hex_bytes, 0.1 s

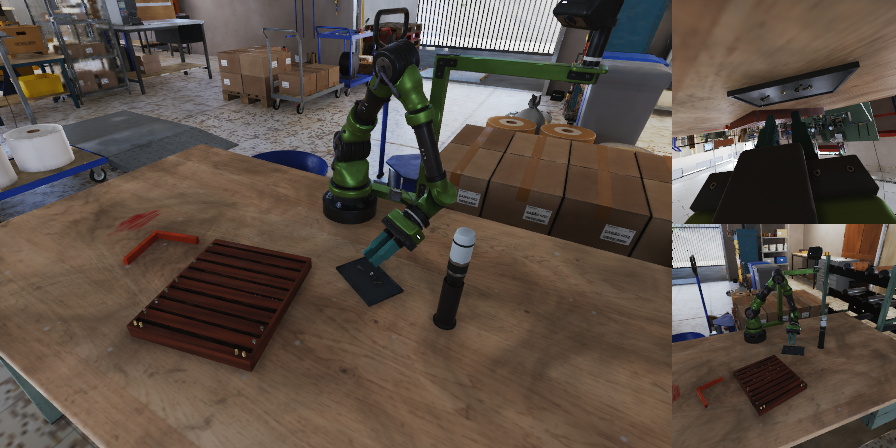R 90 534 679, -74 58 -35, 43 -1 -90, 22. Camera 586, 0 54 84, 100 -1 0

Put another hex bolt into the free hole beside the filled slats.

800800800800800800C3F
